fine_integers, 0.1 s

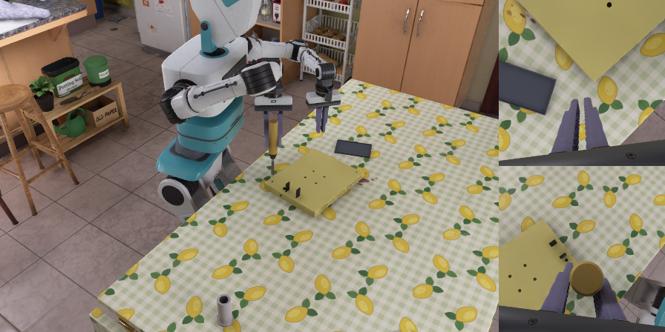R 308 -52 209, 15 -37 -92, -92 -38 0, 31. L 402 258 105, 0 0 -100, -83 -56 0, 9. Base. Camera 769 -1335 1153, -32 73 -61, 92 39 -2
30826,-5172,20917,23848,-15943,5010,3106,40185,25840,10516,-27736,14698,42,928,0,0,0

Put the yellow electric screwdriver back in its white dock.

30826,-5171,21316,23845,-15944,5019,6,40159,25815,10539,-27739,14709,37,964,8,-2,2
